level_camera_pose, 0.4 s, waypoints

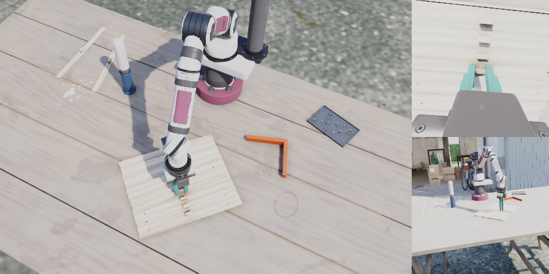R -72 1065 522, 0 100 0, -94 0 -34, 17. Camera 1091, 0 83 56, 100 0 0
R482766381500600500406500466017

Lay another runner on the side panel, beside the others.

R482767381500600500406500466000
